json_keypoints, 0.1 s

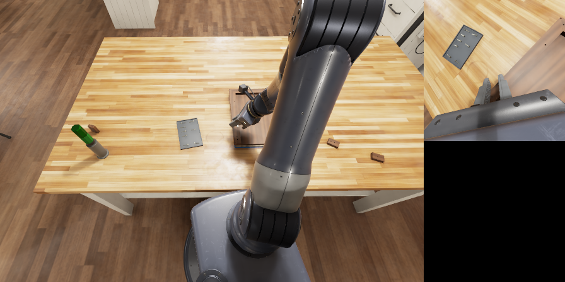R 453 -53 836, 31 41 -85, 74 -67 -5, 20. Base. Camera 7 138 1481, 50 -11 -86, -22 -98 0
{"arm": {"points": [415.6, -103.2, 939.0, 438.3, -40.3, 837.4, 467.8, -66.7, 835.4]}, "base": [0.0, 0.0, 0.000]}

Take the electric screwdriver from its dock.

{"arm": {"points": [424.0, -64.5, 957.1, 439.4, 4.9, 858.2, 469.0, -22.9, 851.9]}}
